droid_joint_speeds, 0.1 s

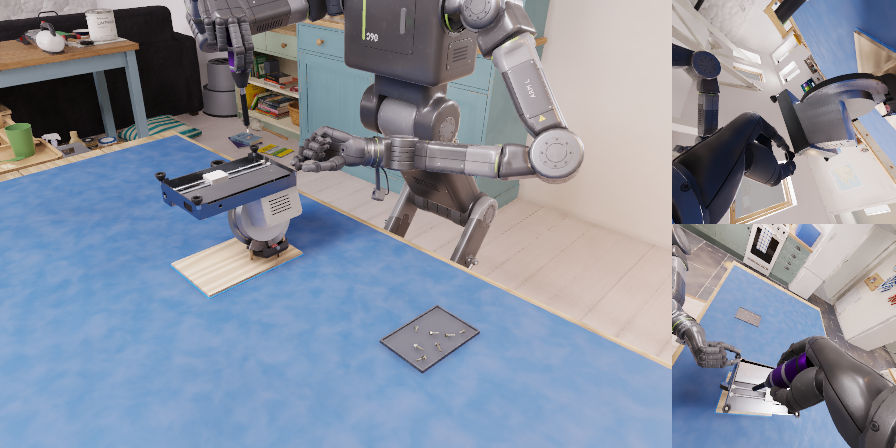R joints 77 21 -46 92 83 -92 -6, 465 -19 393, -5 1 -100, 33 94 0, 28, tips 17 27 125, 23 70 125, 6 69 125, -10 43 56, -22 42 51. L joints 15 45 -65 123 -75 -38 19, 407 80 202, 99 10 5, -9 99 -13, 7, tips 15 -30 124, 15 -60 126, 7 -45 64, -10 -42 57, -22 -42 52. Torso joints 344. Base. Camera 1058 834 621, -62 -62 -49, -71 70 0

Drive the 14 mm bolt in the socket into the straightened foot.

[0.00, 0.00, 0.00, 0.00, 0.00, 0.00, 0.00, 0.86, 0.000, 0.000, 0.000, 0.000, 0.000, 0.000, 0.000, 0.000, 0.000, 0.000, 0.000, 0.000, 0.000, 0.000, 0.000, 0.04, 0.03, 0.00, 0.15, 0.37, -0.03, -0.27, 1.00, 0.000, 0.000, 0.000, 0.000, 0.000, 0.000, 0.000, 0.000, 0.000, 0.000, 0.000, 0.000, 0.000, 0.000, 0.000, 0.000, 0.000, 0.000, 0.00]
